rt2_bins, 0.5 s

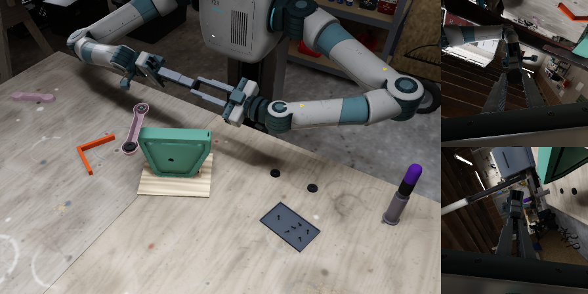R 480 79 278, 0 100 0, -50 0 -87, 8. L 480 107 279, 0 -100 0, 86 0 -50, 31. Base. Camera 1268 665 976, -61 -37 -70, -53 85 0

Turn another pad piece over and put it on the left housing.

0 128 128 128 128 128 128 237 128 128 128 128 128 128 255 128 128 128
